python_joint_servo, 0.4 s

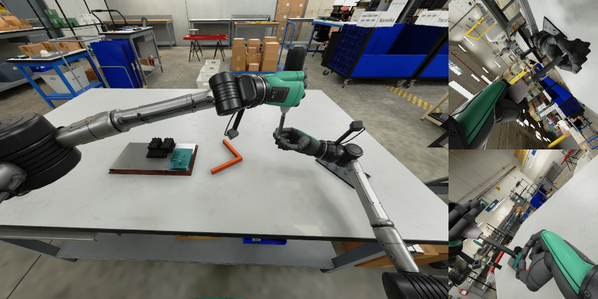R joints 36 25 -3 79 116 -74 13, 567 -150 128, -34 94 7, 94 34 0, 3, tips 17 34 106, 19 59 108, 7 43 74, -10 40 66, -21 39 59. L joints 99 24 -81 99 37 -19 -44, 617 -160 280, 92 -38 -5, 38 92 9, 0, tips 16 -62 116, 22 -47 118, 4 -32 116, -10 -37 74, -23 -36 71. Torso joints 152. Base. Head 2 29. Camera 200 2 434, 73 2 -69, 3 -100 -1
right.servo_j([0.632, 0.442, -0.053, 1.386, 2.016, -1.291, 0.224])
right.gripper.move(0.003)
right.move_thumb(0.017, 0.034, 0.106)
right.move_index(0.019, 0.059, 0.108)
right.move_middle(0.007, 0.043, 0.074)
right.move_ring(-0.010, 0.040, 0.066)
right.move_little(-0.021, 0.039, 0.059)
left.servo_j([1.720, 0.418, -1.413, 1.722, 0.643, -0.340, -0.760])
left.gripper.move(0.000)
left.move_thumb(0.016, -0.062, 0.116)
left.move_index(0.022, -0.047, 0.118)
left.move_middle(0.004, -0.032, 0.116)
left.move_ring(-0.010, -0.037, 0.074)
left.move_little(-0.023, -0.036, 0.071)
torso.move(0.152)
base.move(0.000, 0.000, 0.000)
head.move(0.027, 0.505)

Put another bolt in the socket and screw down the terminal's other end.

right.servo_j([0.631, 0.442, -0.053, 1.388, 2.016, -1.291, 0.224])
right.move_thumb(0.018, 0.033, 0.106)
right.move_index(0.018, 0.059, 0.108)
left.servo_j([1.751, 0.423, -1.420, 1.727, 0.676, -0.347, -0.759])
left.gripper.move(0.001)
left.move_thumb(0.024, -0.073, 0.110)
left.move_index(0.019, -0.036, 0.112)
left.move_middle(0.004, -0.033, 0.117)
left.move_ring(-0.010, -0.040, 0.066)
left.move_little(-0.021, -0.039, 0.059)
